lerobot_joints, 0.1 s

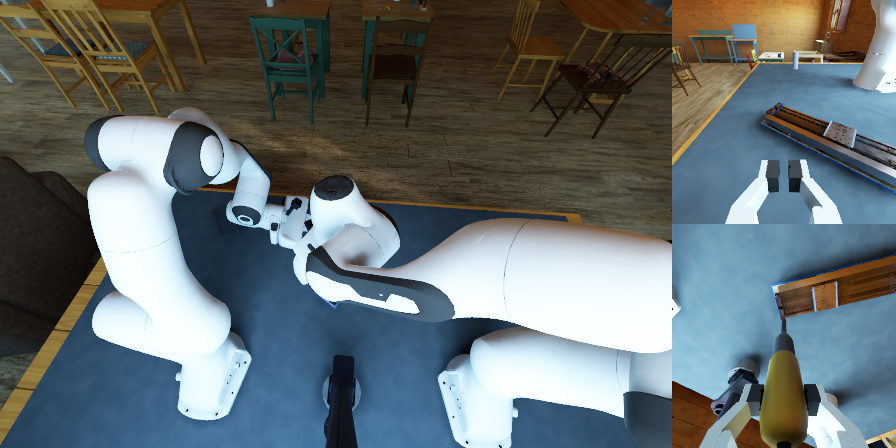R joints 14 -19 50 143 19 51 8, 250 42 264, 0 0 -100, 68 -74 0, 34. L joints 2 27 3 138 92 79 15, 477 132 115, 0 -99 -15, -100 0 0, 8. Camera -87 7 904, 58 5 -81, 9 -100 0
{"right_j1.pos": 14.5, "right_j2.pos": -19.2, "right_j3.pos": 49.7, "right_j4.pos": 142.9, "right_j5.pos": 18.7, "right_j6.pos": 51.2, "right_j7.pos": 7.9, "right_grip.pos": 43, "left_j1.pos": 1.9, "left_j2.pos": 26.8, "left_j3.pos": 3.4, "left_j4.pos": 138.3, "left_j5.pos": 92.3, "left_j6.pos": 79.0, "left_j7.pos": 15.4, "left_grip.pos": 10}

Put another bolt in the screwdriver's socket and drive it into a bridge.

{"right_j1.pos": 14.3, "right_j2.pos": -17.7, "right_j3.pos": 50.7, "right_j4.pos": 144.1, "right_j5.pos": 18.2, "right_j6.pos": 48.7, "right_j7.pos": 8.2, "right_grip.pos": 0, "left_j1.pos": 1.9, "left_j2.pos": 26.8, "left_j3.pos": 3.4, "left_j4.pos": 138.3, "left_j5.pos": 92.3, "left_j6.pos": 79.0, "left_j7.pos": 15.4, "left_grip.pos": 11}
